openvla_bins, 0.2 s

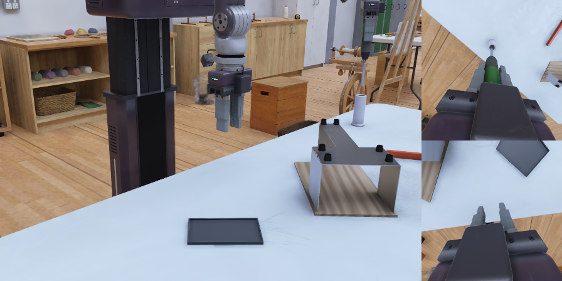R 41 -37 1009, -1 95 32, -69 22 -69, 34. L 539 -356 1546, 4 95 31, -20 31 -93, 32. Base. Camera 1231, 1 -95 -32

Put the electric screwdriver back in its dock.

128 128 128 128 128 128 92 129 136 130 128 128 128 60 128 128 128
